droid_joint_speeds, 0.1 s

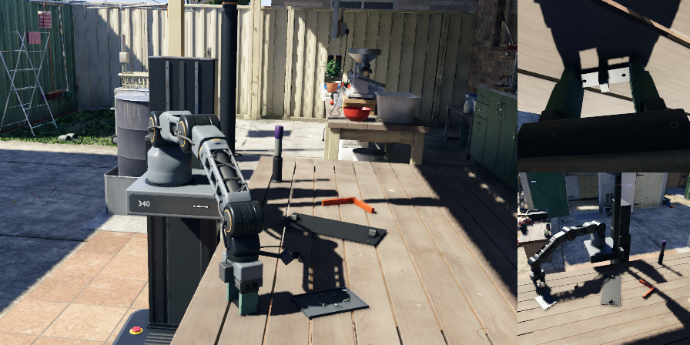R joints -28 76 42 0 62 -93, 614 291 13, 1 0 -100, 86 52 1, 54. Torso joints 480. Base. Camera 1658 389 571, -97 -6 -25, -7 100 3

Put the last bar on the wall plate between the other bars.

[0.00, -0.03, -0.02, 0.00, 0.04, 0.00, 0.53, 0.000, 0.000, 0.000, 0.00]
